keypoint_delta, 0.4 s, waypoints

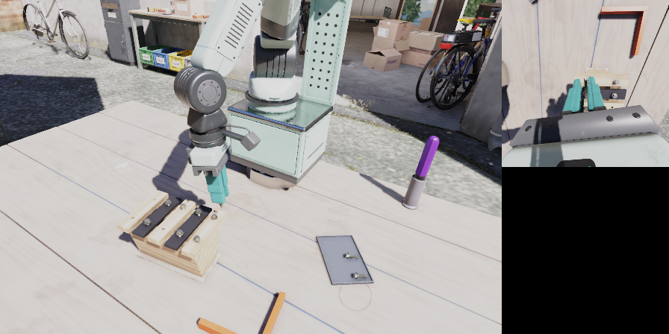R -55 404 533, 13 99 -3, -23 0 -97, 14. Camera 596, 1 53 85, 100 -2 0

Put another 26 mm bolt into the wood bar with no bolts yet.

R419516531410493517411493545
